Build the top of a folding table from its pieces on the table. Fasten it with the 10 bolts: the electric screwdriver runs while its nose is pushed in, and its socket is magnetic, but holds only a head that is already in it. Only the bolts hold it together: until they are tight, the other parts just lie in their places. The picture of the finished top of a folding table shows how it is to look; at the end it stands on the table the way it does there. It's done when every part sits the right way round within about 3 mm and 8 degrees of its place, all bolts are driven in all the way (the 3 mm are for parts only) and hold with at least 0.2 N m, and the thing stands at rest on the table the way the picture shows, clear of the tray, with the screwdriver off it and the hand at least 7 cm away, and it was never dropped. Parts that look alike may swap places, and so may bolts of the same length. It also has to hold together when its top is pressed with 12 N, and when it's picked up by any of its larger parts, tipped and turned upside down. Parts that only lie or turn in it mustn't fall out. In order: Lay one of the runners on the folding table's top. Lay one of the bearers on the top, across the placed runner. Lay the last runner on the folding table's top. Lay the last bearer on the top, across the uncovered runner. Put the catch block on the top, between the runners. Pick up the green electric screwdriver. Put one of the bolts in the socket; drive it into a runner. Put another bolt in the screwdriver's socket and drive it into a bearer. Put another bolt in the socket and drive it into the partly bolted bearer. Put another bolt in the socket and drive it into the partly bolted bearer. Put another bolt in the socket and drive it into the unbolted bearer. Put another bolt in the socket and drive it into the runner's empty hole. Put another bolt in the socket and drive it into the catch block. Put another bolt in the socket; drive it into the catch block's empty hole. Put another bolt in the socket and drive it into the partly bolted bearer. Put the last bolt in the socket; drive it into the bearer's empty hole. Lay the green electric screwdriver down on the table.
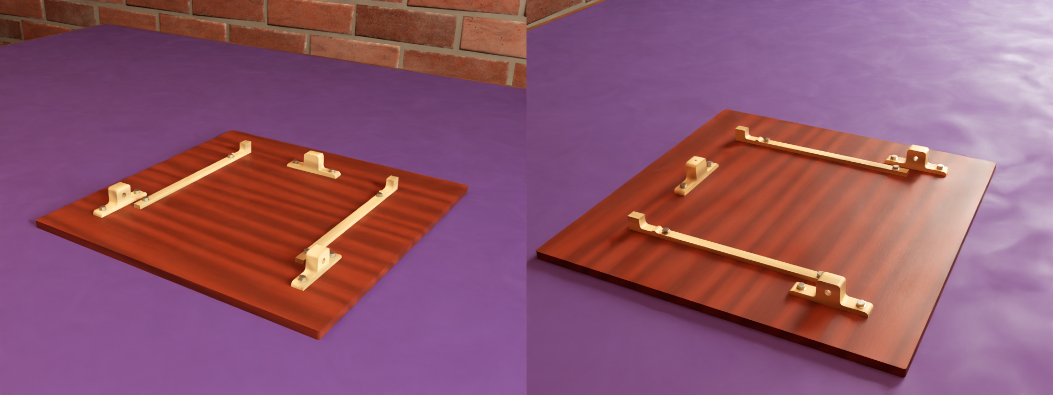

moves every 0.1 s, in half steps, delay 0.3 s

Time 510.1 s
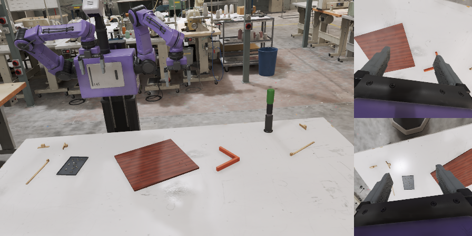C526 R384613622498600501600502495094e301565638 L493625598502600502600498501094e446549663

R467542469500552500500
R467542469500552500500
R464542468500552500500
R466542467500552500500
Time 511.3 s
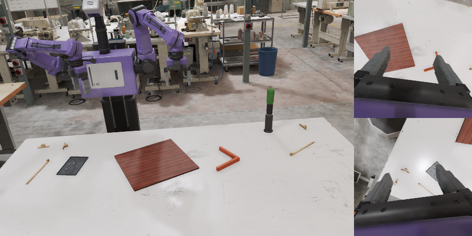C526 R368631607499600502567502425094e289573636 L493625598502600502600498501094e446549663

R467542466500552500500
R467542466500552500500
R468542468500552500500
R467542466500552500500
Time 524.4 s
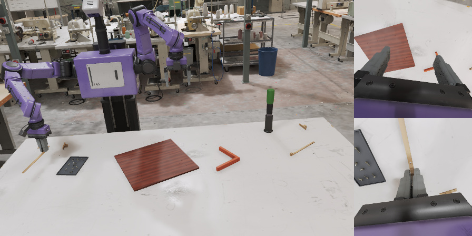C526 R323686567502600498401502513008e277602629 L493625598502600502600498501094e446549663

R502410499 L573502516e501514457
R502388499 L593502520e518516456
R502374499 L604502523e528518454
R502364499 L597500524e534516460
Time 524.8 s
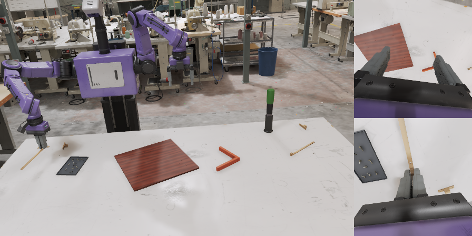C526 R323679567502600498401502513008e276599630 L499625599502600502600498501094e446550659

R502362499 L584500521
R502362499 L564498517
R499366498 L545498512
R497380499 L527500509
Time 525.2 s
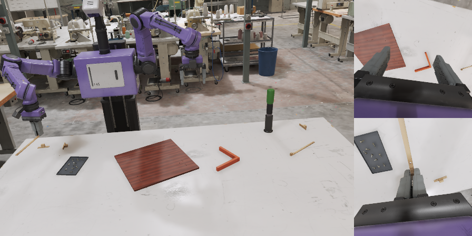C526 R323659567502600498401502514008e277591634 L514625602501600502600499501094e450552653

R497396499 L512500504
R498422501
R498444501
R498468501
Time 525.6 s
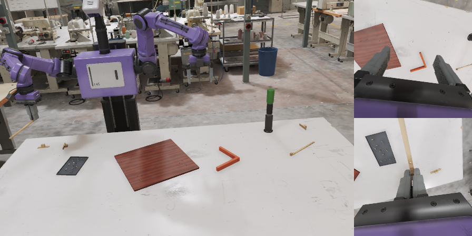C526 R323638567501600498401502514008e279584636 L520625604502600502600498501094e454553652

hold
hold
R500498500
hold
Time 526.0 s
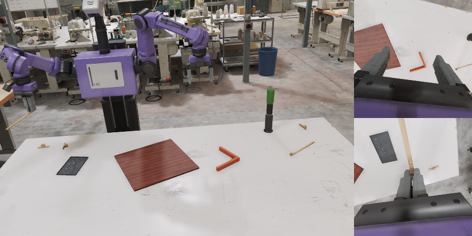C526 R323632567501600498401502514008e281581637 L520625604502600502600498501094e454553652

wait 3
R502500499 L501500502 B500500504
R508500497500498500500 L507500507500498500500 B500500510
R519500493500496500500 L514500519500496500500 B500500518
R532498487500494500500 L523500530500494500500 B500500525
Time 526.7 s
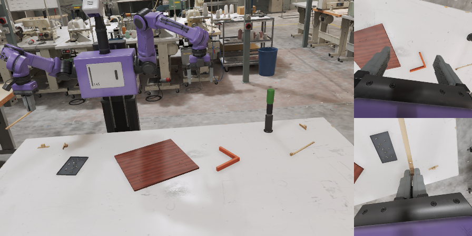C526 R323632566501600498401502514008e281581637 L520625604502600502600498502094e454553652

R540498485498492501500 L527500540500492500500 B500500532
R544498484498492501500 L526500542500492500500e505498508 B500500539
R544500487498490501500 L525500544500492500500 B500500545
R542500488499492498500 L523500545500492500500 B500500551
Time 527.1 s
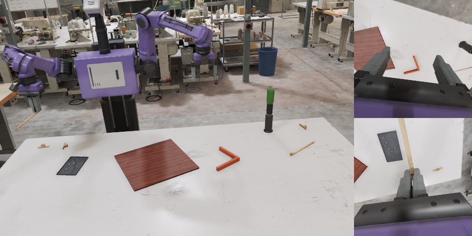C526 R336632561502600499400502504008e288581628 L528625617502600503599498511094e458552658

R541500491500492500500 L520500544500490500500 B500500557
R541500494500492500500 L517500543500492500500 B500500563
R540498496500492500500 L515500543500492500500 B500500568
R538498497499492498500 L511500540500492500500 B500500572
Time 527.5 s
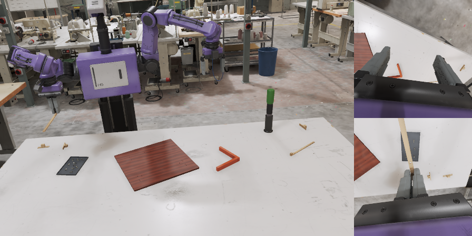C526 R363632554502600499401502485008e305580612 L541625646501600503595498530094e464552671

R533500501499494498500 L507500538 B500500576
R530500503500494500500 L505500535500494500500 B500500579
R525500503500494500500 L500500531 B500500582
R522498505 L500500526500496500500 B500500584
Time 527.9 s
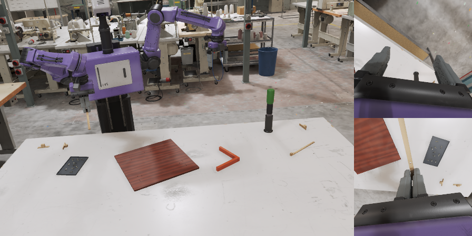C526 R400632552502600499408502461008e330580595 L550625685500600503585498552094e468551690

R520500506499496498500 L498500523500496500500 B500500586
R516500507 L497500518500496500500 B500500587
R511500507499498498500 L495498515 B500500588
R508500505500498500500 L497498511 B500500588
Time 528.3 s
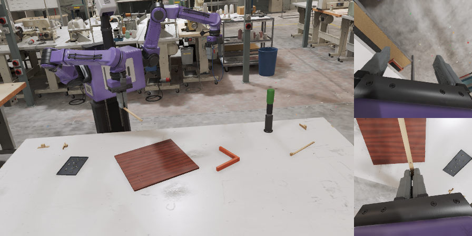C526 R443632563502600500424502435008e360580585 L547625735499600503566498575094e468551711

L497498507 B500500587
R500498500 L498500501 B500500585
R496498498 L501500497 B500500583
R491498494500502500500 L504498491 B500500580
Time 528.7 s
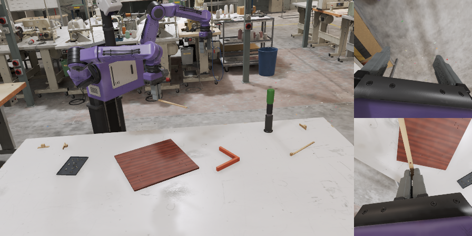C526 R473632580502600500441502419008e391580582 L534625771499600502546498589094e462551732

R489500490 L507498489500502500500 B500500577
R487500487500504500500 L509498485 B500500573
R486500485500504500500 L513500483500504500500 B500500569
R486500481500504500500 L518500479500504500500 B500500564
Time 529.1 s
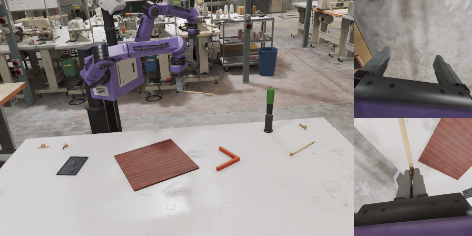C526 R498632602502600501461502408008e417580586 L513625802498600502525498597094e453551749

R484500477500506500500 L521500477500506500500e510504486 B500500559
R483500473500506500500 L525500475500506500500 B500500553
R481500469500506500500 L528500473500508500500 B500500547
R481500465500508500500 L531498471502508499500 B500500540
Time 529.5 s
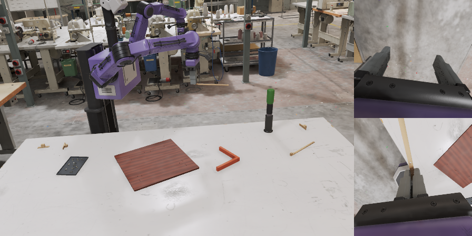C526 R513632623502600501477502403008e436580592 L494625822498600502508499600094e443551759

R480500463500508500500 L533498470502508499500 B500500533
R480500461500508500500 L536498471500508500500 B500500526
R480500461500508500500 L539500469500508500500 B500500520
R479500459500508500500 L539500469500508500500 B500500513
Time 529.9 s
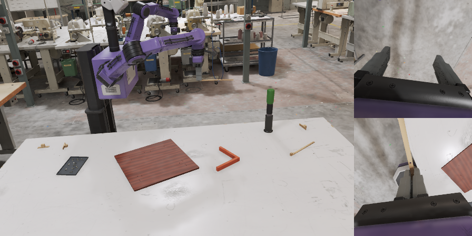C526 R519632633502600501485502401008e446580595 L483625831498600502500498600094e437552764

R479500459500510500500 L541500467500508500500
R479500459500510500500 L539500469500508500500 B506500500
R481500462 L534498472500508500500 B516500499
R490502473499506503500 L530500479500506500500 B527500499
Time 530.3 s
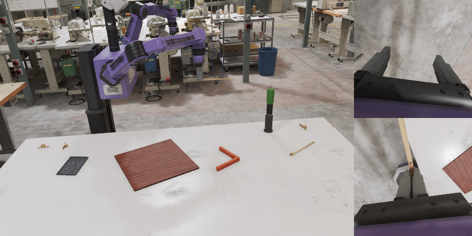C526 R518632633502600501485502401008e446581593 L484625830498600502500498600094e436552764

R499506484 L525504487 B537500500
R503504493499502503500 B547500500
B556500500
B562500500
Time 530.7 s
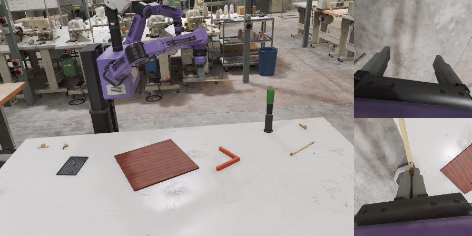C526 R528632627502600501481502402008e453581589 L501625826498600502504498600094e447553763

B566500500
B569500500
R503500501 B570500500
B568500500
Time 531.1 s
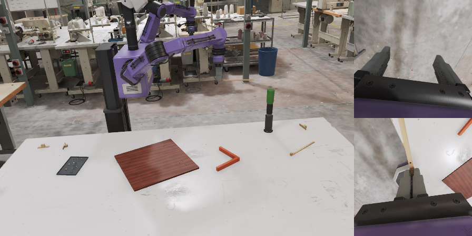C526 R551632626502600501481502402008e478581588 L524625825498600502504498600094e472553762

B564500500
B558500500
B551500500
B543500500
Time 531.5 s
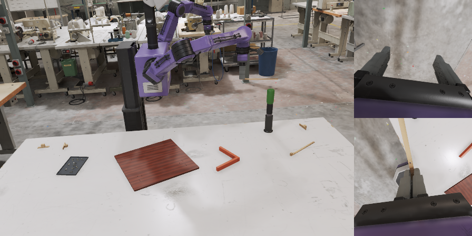C526 R583632626501600501481501402008e507581587 L556625824498600502504498600094e501553761

B533500500
B522500500
B510500500
hold
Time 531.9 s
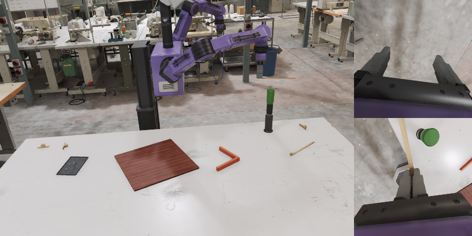C526 R599632625501600501481501402008e526581587 L572625824498600502504498600094e520553761

B501500500
B502500500
B503500500
B504500500
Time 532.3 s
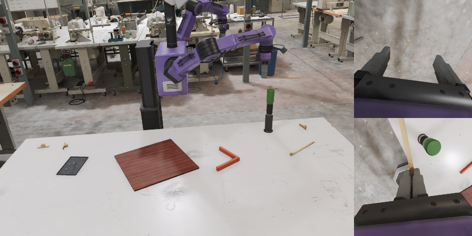C526 R600632625502600501481502402008e528581587 L574625824498600502504498600094e522553760

B506500500
B506500500
B507500500
B508500500
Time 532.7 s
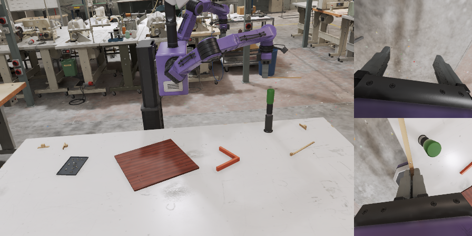C526 R603632625502600501481501402008e530581587 L576625824498600502504498600094e524553760

B509500500
B509500500
B510500500
B510500500
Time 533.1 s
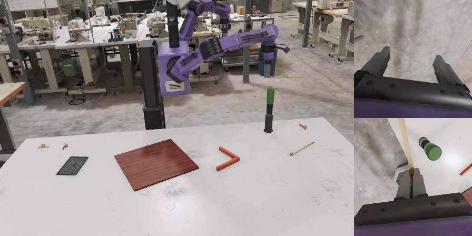C526 R606632625502600501481501402008e533581587 L579625824498600502504498600094e527553760

B511500500
B511500500
B511500500
B511500500
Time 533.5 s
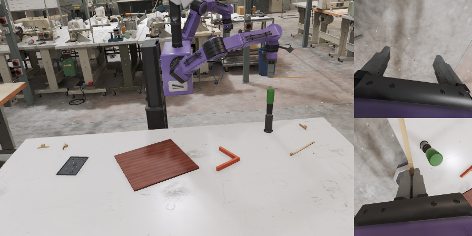C526 R610632625502600501481501402008e538581586 L583625824498600502504498600094e532553760

B511500500
B511500500
B511500500
B510500500
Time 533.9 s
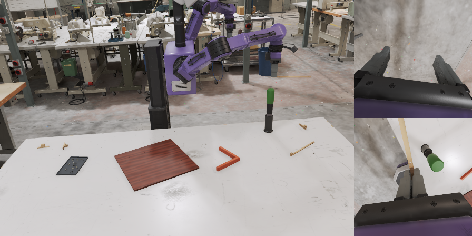C526 R615632625502600501481501402008e542581586 L589625823498600502504498600094e536553760

B509500500
B509500500
B509500500
B508500500
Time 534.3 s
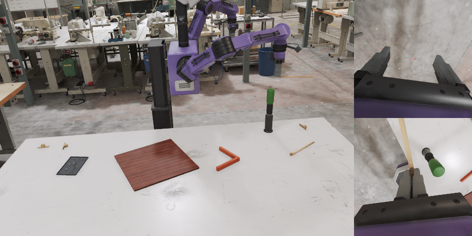C526 R620632624502600501481501402008e547581586 L593625823498600502504498600094e540553760

R500500500 B507500500
B506500500
B505500500
B504500500
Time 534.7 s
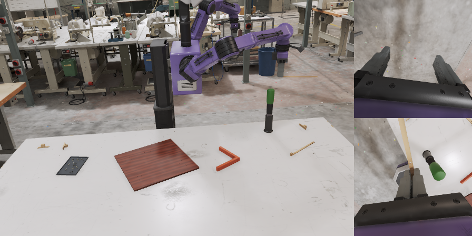C526 R623632624502600501481501402008e550581586 L596625823498600502504498600094e544553760

B503500500
hold
hold
hold
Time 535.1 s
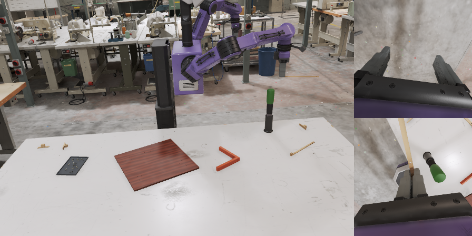C526 R624632624502600501481501402008e552581586 L598625823498600502504498600094e546553760

hold
hold
hold
hold
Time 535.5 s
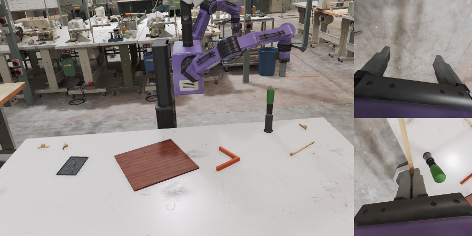C526 R624632624502600501481501402008e552581586 L598625823498600502504498600094e546553760

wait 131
B500500502
R505500508500498500500 L493500507500498500500 B500500513
R515500528500494500500 L473500521500494500500 B500500530
R525500555500488500500 L446500543500488500500 B500500545
R528498572500486500500 L433502551500486500500 B500500548
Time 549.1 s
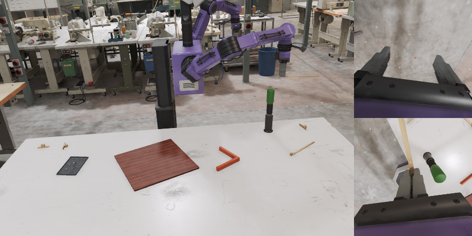C526 R626632627502600502484502401008e553581587 L594625825498600502501498600094e545553760

R518498559 L444502539 B500500539
R503498517499496498500 L482500509500498500500 B500500521
R491500463502506499500 L530496477500506500500 B507500506
R484502432502512499500 L562494459500512500500 B521500498
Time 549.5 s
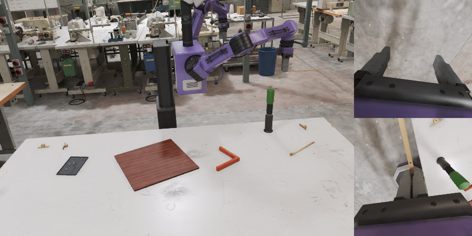C526 R636632652501600501501501400008e571580602 L570625842498600501484498599094e533552768

R488504432501512502500 L569498459501512502500 B537500498
R497508457499510503500 L560506475 B547500499
B549500500
L513504499 B541500500
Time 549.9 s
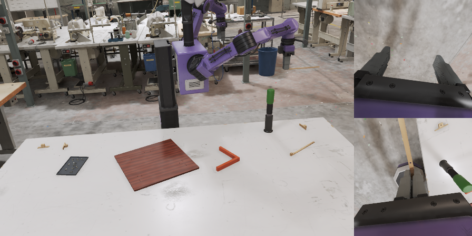C526 R641631647503600502498502400008e576581598 L581624839498600502487498599094e542552768

B526500500
R487494494 B510500498
R486494490 L491494494501502497500 B501500495
R489496486501502497500 L504496491 B499500489
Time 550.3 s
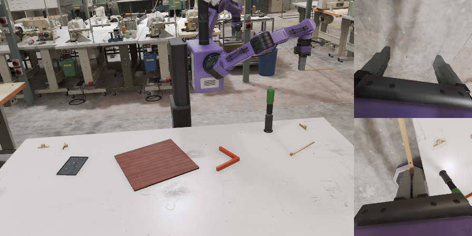C526 R659633647501600501495501400008e592581599 L604626840497600502489498599094e560553770

R492500479500504500500 L520500487500506500500 B500500482
R494504471500506500500 L535502481500506500500e515506491 B500500475
R489502464501508502500 L539500476500508500500 B500500469
R483498461500508500500 L534498472500508500500 B500500463
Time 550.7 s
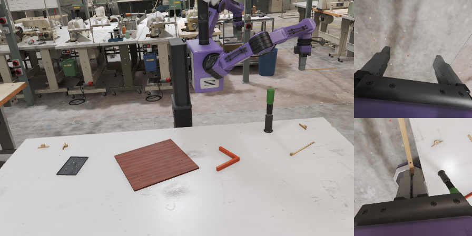C526 R655632642502600501492501400008e588581595 L608625836498600502493498600094e562553768

R480496463500508500500 L531496471500508500500 B500500458
R479500466500508500500 L533500473500508500500 B500500452
R480502468 L533502473500508500500 B500500446
R480500468500506500500 L533500470500508500500 B500500441
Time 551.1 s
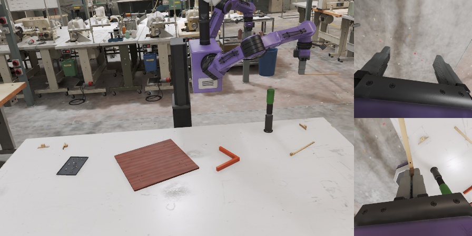C526 R645632620502600501475502403008e574582585 L629625820498600502509498600094e572554762

R477500470500508500500 L528498469 B500500436
R476498473 L523498469500506500500 B500500432
R475500475498506501500 L519500470500506500500 B500500428
R477500479498506501500 L517500471500506500500 B500500425
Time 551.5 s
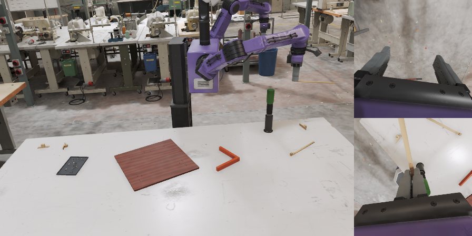C526 R628632598502600501458502409008e549584575 L651625798498600503528498596094e583554751

R478500483 L515500474499506498500 B500500421
R479500485500506500500 L512500474 B500500418
R480498487 L507498477499504498500 B500500416
R482498490500504500500 L505498481500504500500 B500500414
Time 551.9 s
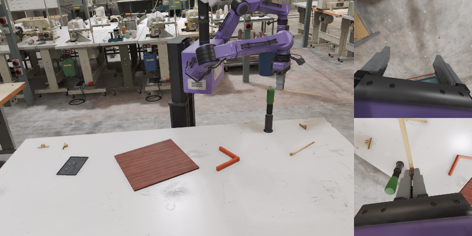C526 R600632575502600500437501423008e518585571 L671625762499600503551498586094e594555735

R484498493 L504498483 B500500412
R486500497501504502500 L503500486 B500500411
R489500497 L502500487500502500500 B500500412
R493500500500502500500 B500500412
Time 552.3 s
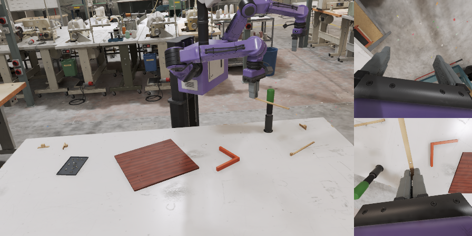C526 R563632558502600499418501443008e483586576 L683625719500600503572498569094e600555715

B500500412
L498500501 B500500413
R503498501 L499500506 B500500415
R507498500500498500500 L501500509 B500500417
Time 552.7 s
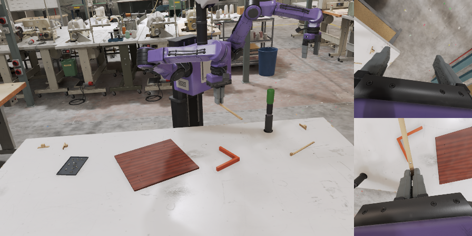C526 R524632551502600499406501467008e452586589 L682625675500600503588498548094e602556693

R512498500 L504500514500498500500 B500500420
R513500499 L507500515 B500500423
R518500498500496500500 L509500518500496500500 B500500427
R520500497 L510500520499496498500 B500500431
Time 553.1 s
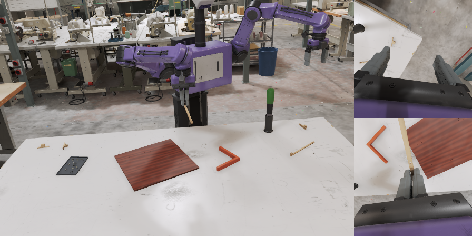C526 R489632555502600499401501490008e428586609 L672625638501600503597498525094e598556674

R523500495500496500500 L512498523499496498500 B500500435
R524500492500496500500 L514500527500496500500 B500500440
R524498490500494500500 L517500527500494500500e500498504 B500500445
R528500488500494500500 L520500528500494500500 B500500450
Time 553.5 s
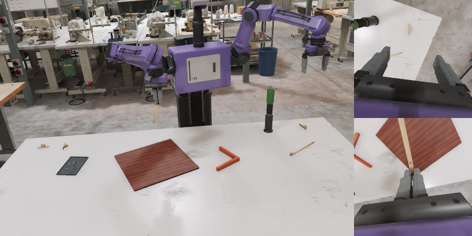C526 R463632563501600499400501509008e414585628 L658625610502600502600498507094e592555660

R531500485500494500500 L522500528500494500500 B500500455
R533500484498494501500 L523500530500494500500 B500500462
R534498483498492501500 L526500534500492500500 B500500468
R536498482500492500500 L528500534500492500500 B500500474
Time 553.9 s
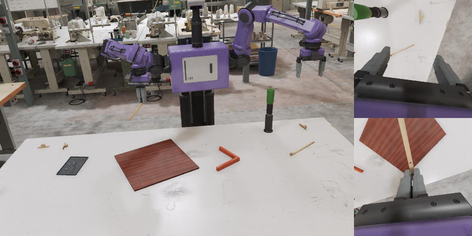C526 R446632572501600499402501522008e407584642 L646625593502600502600498494094e586555650

R535498481499492498500 L531500535500492500500 B500500480
R537500480499492498500 L531500535500492500500 B500500487
R537500480500492500500 L531500535500492500500
R538500478500492500500 L532500537500492500500
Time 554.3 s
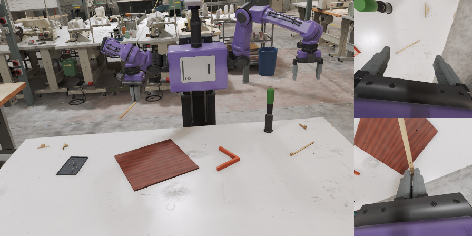C526 R442632574501600499403501525008e406582647 L642625590502600502600498491094e583554647

R533500482500492500500 L529500531500492500500
R527500486 L522500524
R515500491 L513500518
hold
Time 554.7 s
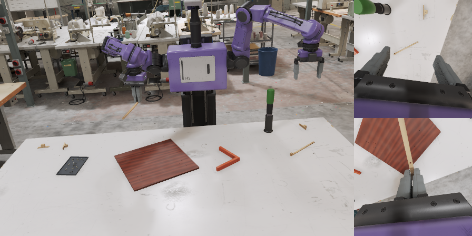C526 R447632571501600499402501521008e409581644 L646625594502600502600498495094e584553648

R503500498
hold
hold
hold
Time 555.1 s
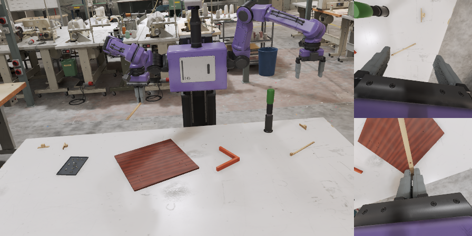C526 R449632570501600498402502520008e411581643 L647625596502600502600498496094e585553649

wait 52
R501506502500498500500 L504504500500502500500
R506520506500492500500 L516516495500508500500
R514542510500486500500 L530532488500518500500
R524568516500476500500 L548550479500530500500
